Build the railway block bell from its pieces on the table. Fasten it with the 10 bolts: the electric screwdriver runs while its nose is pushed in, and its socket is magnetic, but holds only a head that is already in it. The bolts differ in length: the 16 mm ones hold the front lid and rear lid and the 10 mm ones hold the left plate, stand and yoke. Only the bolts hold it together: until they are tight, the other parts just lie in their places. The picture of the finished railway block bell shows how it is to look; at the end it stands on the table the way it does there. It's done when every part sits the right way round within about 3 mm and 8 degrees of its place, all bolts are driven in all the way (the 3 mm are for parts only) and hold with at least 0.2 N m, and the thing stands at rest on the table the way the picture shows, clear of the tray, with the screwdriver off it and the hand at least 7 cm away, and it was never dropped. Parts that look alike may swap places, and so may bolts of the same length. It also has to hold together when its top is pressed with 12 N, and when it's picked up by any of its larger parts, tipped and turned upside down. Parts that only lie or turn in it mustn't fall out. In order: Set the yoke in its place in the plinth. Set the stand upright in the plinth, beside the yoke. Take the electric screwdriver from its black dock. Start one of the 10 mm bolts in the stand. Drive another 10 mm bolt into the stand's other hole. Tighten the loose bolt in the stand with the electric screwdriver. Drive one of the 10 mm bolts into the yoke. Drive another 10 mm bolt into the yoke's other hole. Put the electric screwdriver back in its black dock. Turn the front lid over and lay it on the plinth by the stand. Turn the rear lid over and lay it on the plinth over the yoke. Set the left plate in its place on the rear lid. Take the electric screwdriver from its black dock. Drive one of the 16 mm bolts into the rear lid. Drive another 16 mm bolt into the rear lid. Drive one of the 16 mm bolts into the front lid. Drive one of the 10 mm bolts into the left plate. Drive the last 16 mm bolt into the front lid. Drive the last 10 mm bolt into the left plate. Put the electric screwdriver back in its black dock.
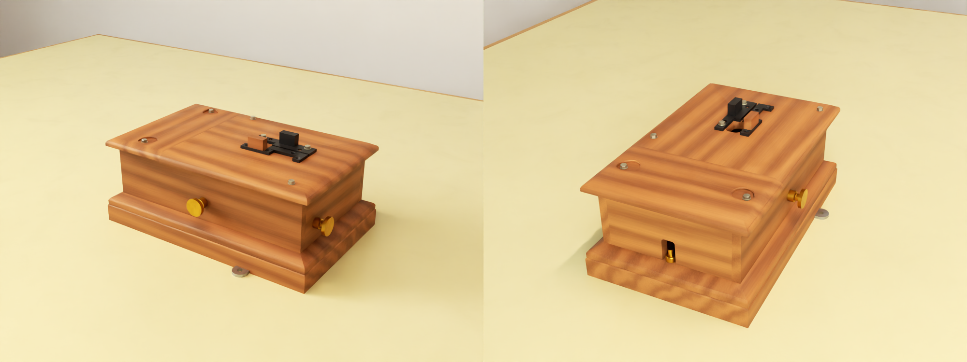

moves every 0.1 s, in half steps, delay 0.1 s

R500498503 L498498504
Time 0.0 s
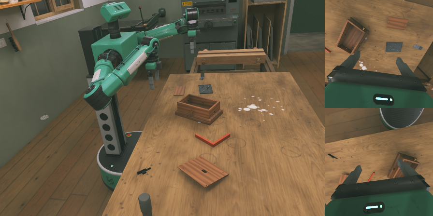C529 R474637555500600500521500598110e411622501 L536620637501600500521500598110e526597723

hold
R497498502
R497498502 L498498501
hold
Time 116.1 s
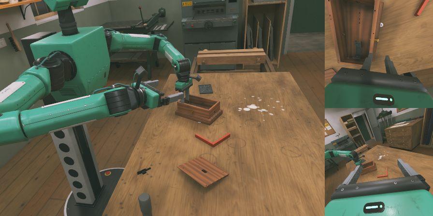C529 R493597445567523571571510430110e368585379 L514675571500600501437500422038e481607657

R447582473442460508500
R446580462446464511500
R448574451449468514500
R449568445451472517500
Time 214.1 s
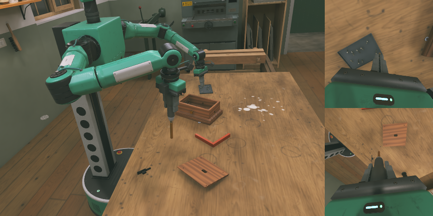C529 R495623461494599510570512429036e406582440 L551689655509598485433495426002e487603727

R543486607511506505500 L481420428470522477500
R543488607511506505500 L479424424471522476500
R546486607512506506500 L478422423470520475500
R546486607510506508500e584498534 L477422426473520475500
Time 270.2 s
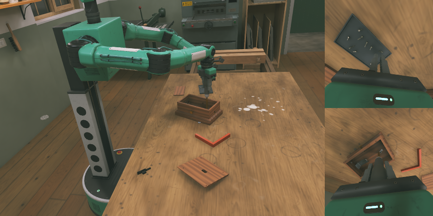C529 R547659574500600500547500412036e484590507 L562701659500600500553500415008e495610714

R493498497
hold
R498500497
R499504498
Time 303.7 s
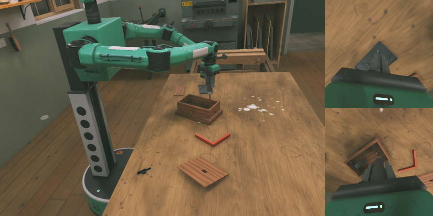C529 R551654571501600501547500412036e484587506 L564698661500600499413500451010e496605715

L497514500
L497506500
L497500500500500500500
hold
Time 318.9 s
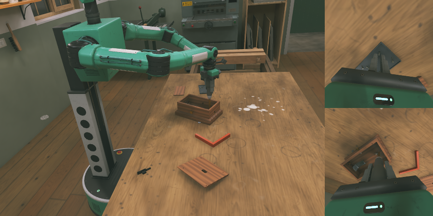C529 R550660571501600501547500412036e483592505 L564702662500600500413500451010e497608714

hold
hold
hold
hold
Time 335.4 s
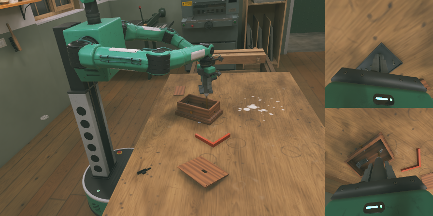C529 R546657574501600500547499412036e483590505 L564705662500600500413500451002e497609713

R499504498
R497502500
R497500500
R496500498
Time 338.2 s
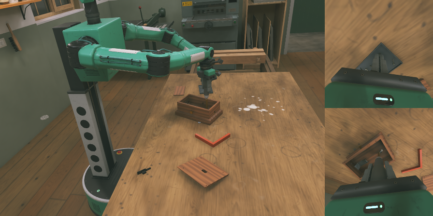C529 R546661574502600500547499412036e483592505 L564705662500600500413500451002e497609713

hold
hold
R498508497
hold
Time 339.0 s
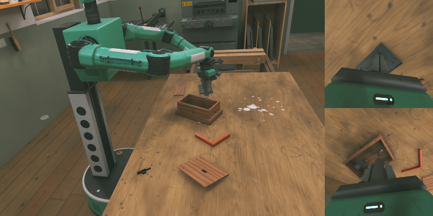C529 R546661574501600500547499412036e483592506 L564705662500600500413500451002e497609713

hold
hold
hold
hold
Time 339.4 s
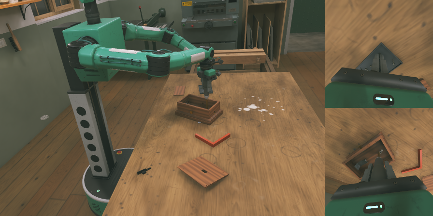C529 R546661574501600500548499412036e483592506 L564705662500600500413500451002e497609713

hold
hold
hold
hold
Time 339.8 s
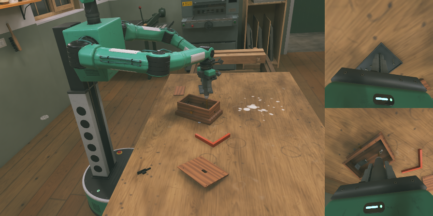C529 R546661574501600500547500412036e483592506 L564705662500600500413500451002e497609713

hold
hold
hold
hold
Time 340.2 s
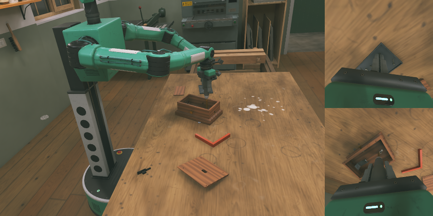C529 R546661574501600500547500412036e483592506 L564705662500600500413500451002e497609713

hold
hold
hold
hold
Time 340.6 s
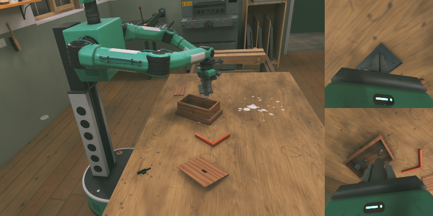C529 R546661574501600500547500412036e483592506 L564705662500600500413500451002e497609713

hold
hold
hold
hold
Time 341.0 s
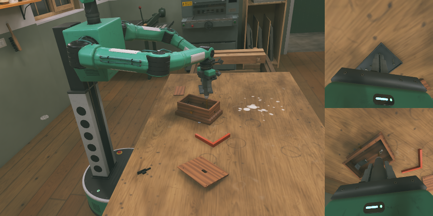C529 R546661574501600500547500412036e483592506 L564705662500600500413500451002e497609713

hold
hold
hold
hold
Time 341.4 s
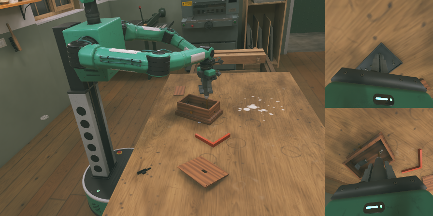C529 R546661574501600500547500412036e483592506 L564705662500600500413500451002e497609713

hold
hold
hold
hold
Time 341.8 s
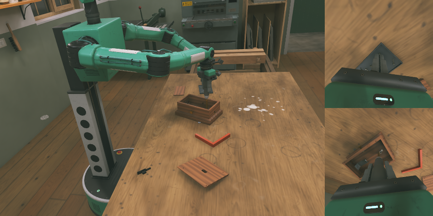C529 R546661574501600500547500412036e483592506 L564705662500600500413500451002e497609713

hold
hold
hold
hold
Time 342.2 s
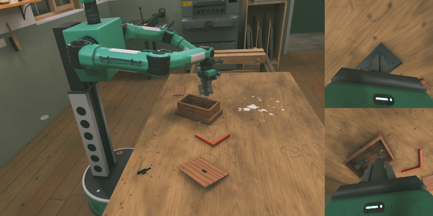C529 R546661574501600500547500412036e483592506 L564705662500600500413500451002e497609713

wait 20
R496508498 L497496500
R497506500 L497492500
R497504500 L497488500
R497500500 L494478495499500498500
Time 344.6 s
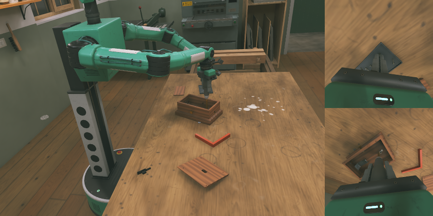C529 R546661574501600500547499412036e483592506 L564704662500600500413500451002e497609713

R496496498 L489466488495500496500
R496490498 L480454475488500494500
R497486500 L468446464481500491500
R497478500 L456434450476500487500
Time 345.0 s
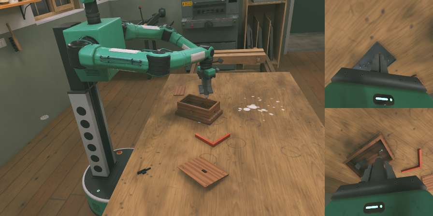C529 R546660574501600500547499412036e483592505 L561697658504600495413500451002e495606717

R496466498 L449428441472502485500
R496458498 L444428434469502483500
R496452498 L445434436469502483500
R498440504504500502500 L445434436467502484500
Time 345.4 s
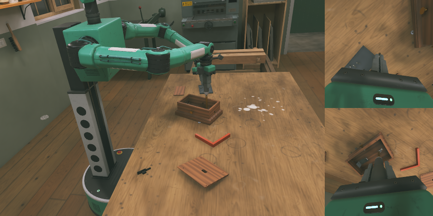C529 R546654574501600500547499412036e483589505 L551683646515596475413501452002e487602728

R498430511512500506500 L444432437467502484500
R499422523522500511500 L444430437469502483500e471488528
R499416537534500518500 L444432437470502482500
R499410554546500524500 L451440444472502485500
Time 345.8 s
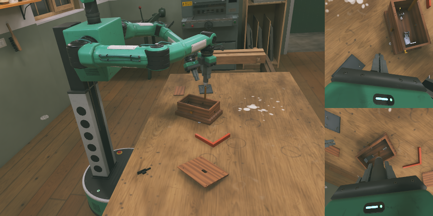C529 R546639578495599511547512412036e483584504 L540669634525585454412501453002e479600736

R500410566555500530500 L461450454478502489500
R500424566551500528500 L473466468484500491500
R498440560543500523500 L481476477488500494500
R493464546531500517500 L489488488
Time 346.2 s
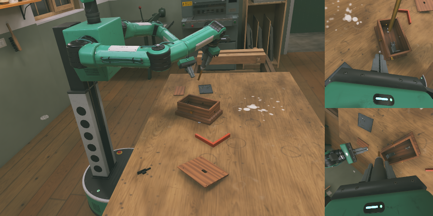C529 R547623591477586545540551424036e485586509 L532660625531575442412501453002e475599739

R491484533521500510500
R492498520
R494504512
hold
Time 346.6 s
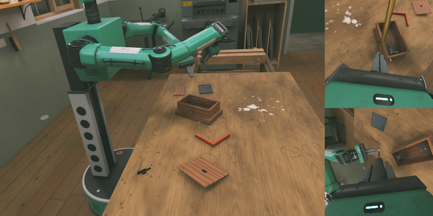C529 R546620597472578556537562431036e486590513 L532659624532574441412500453002e475600739

hold
R496496498
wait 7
R496496498501500502500
hold
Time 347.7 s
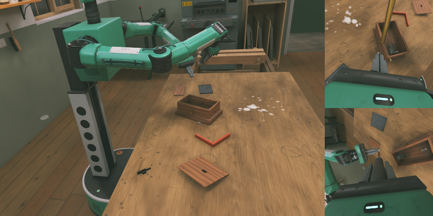C529 R546621598472578555537562431036e486590514 L532659624532574441412500453002e475600739

hold
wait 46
R496502501
R495508506
R492514510
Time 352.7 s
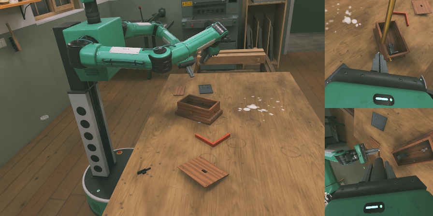C529 R546621598471578556536563431036e486591514 L532659624532574441412500453002e475600739

R492518513
R491518511
R492512510
R493508505
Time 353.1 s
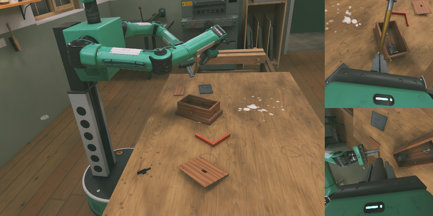C529 R545625601471578556536563431036e486593515 L532659624532574441412500453002e475600739

R494506502 L496496498
R493504500
R496502501
R496500501
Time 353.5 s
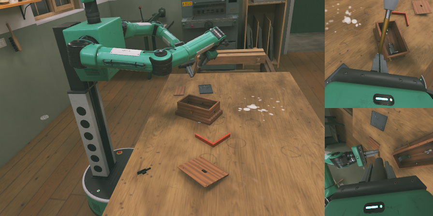C529 R544627602471578556536563431036e486594515 L532659624532574441412500453002e475600739

R495500503
R494500502
R493500500
hold
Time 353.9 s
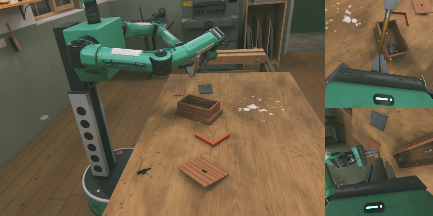C529 R544628602471578555536562431036e486594515 L532660625531575441412500453002e475600739

R494500499
hold
R496500501
R495500503
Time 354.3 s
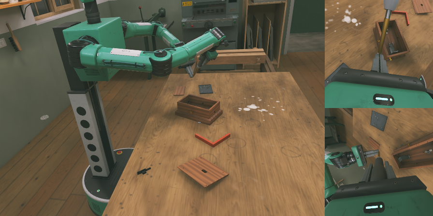C529 R544628602471578556536563431036e486595515 L531660625531575441412500453002e475600739

R493500505
R492500506
R492504506
R490508507
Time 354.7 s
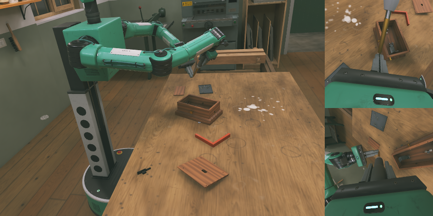C529 R544628603471578555536562431036e486594515 L531660625531575441412500453002e475600739

R490510507
hold
R493504505
R496498501
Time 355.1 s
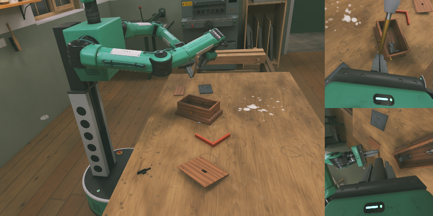C529 R543629603471578556536563431035e486595515 L531660625531575442412500453002e475600739

R498492497
R499490496
hold
hold
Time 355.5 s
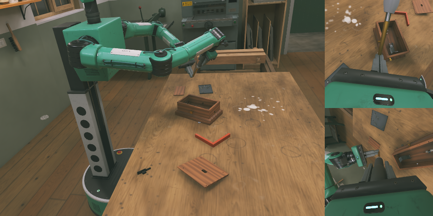C529 R544628603471578556536563431036e486595515 L532659624532574441412500453001e475600739

R496498498
hold
hold
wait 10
L499498498500500500515
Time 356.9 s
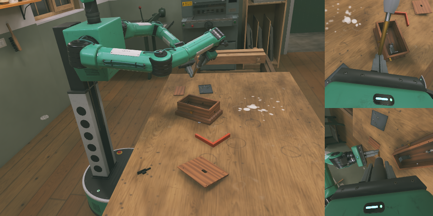C529 R544628603471578556536563431036e486595515 L532659624532574441412500453001e475600739

L499498498500500500511
hold
hold
hold
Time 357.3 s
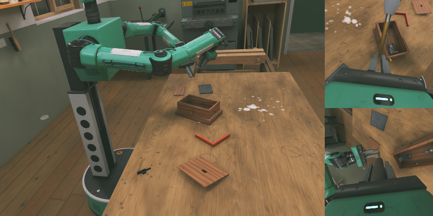C529 R544628603471578556536563431036e486595515 L532659624532574441412500453012e475600739

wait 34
R498494497
R498490494
R498488490499500498500
R497490485495500496500 L497496500
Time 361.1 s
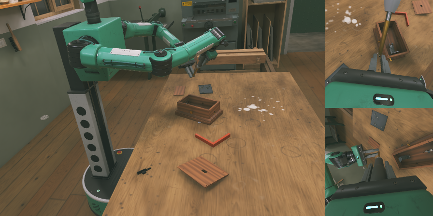C529 R544628602471578556536563431036e486594515 L532659624532574441412500453012e475600739

R486498480487500492500 L494492502
R471508476476500487500 L493486507
R454524473465500481500 L494488519502496503500
R445534470456500475500 L498494533504492509500
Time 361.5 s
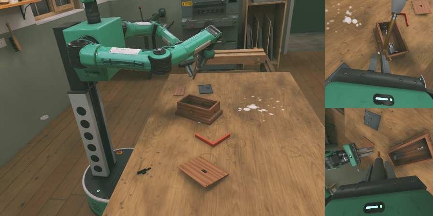C529 R540629599477586545540550424036e485591511 L532658626532574441412500453012e474599740

R439544472453500474500 L510512549509486516500
R438546475453500474500 L521530566513480522503
R449548479459500480500 L529546580516472530500
R463548482470500485500 L535554592518468533496e508494497
